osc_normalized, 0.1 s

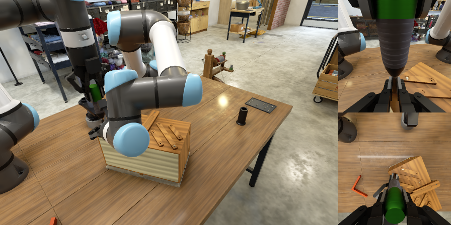R 316 -94 337, -1 1 -100, 0 100 2, 31. L 326 -95 210, -89 17 -43, 18 98 0, 9. Camera 854 -306 619, -58 58 -57, 72 70 -3

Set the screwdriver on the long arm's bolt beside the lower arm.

[0.000, -0.001, 0.000, 0.000, 0.000, 0.000, 0.51, 0.000, 0.001, 0.000, 0.001, 0.000, 0.039, 1.00]
